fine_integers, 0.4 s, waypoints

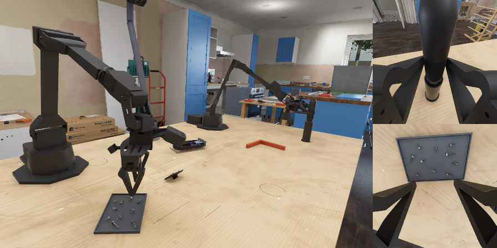R 447 -412 76, 0 -1 -100, -72 70 -1, 62. L 591 609 156, 88 -34 -34, -36 -93 1, 32. Camera 836 -689 337, -64 74 -23, 75 66 4
44700,-41228,7621,12199,-28925,103,6171,59061,60868,15602,23691,-4284,16647,3228

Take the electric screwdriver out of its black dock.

44701,-41226,7631,12205,-28941,98,6171,59137,60732,19087,23609,-4209,16711,2709
